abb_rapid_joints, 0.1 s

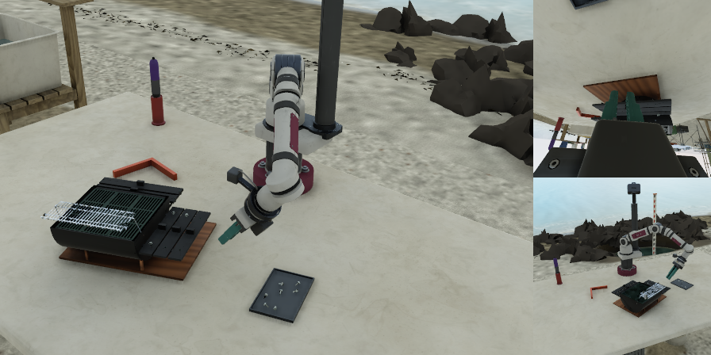R joints -38 58 65 -61 102 -74, 406 166 103, -2 -63 -77, 100 0 -3, 12. Camera 1178 902 839, -68 -55 -49, -64 77 1
MoveAbsJ [-37.9,58.4,65.3,-60.9,102.1,-74.0], vmax, fine, tool0;
g_MoveTo 12.5;

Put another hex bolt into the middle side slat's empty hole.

MoveAbsJ [-36.7,58.0,59.1,-46.3,95.4,-74.5], vmax, fine, tool0;
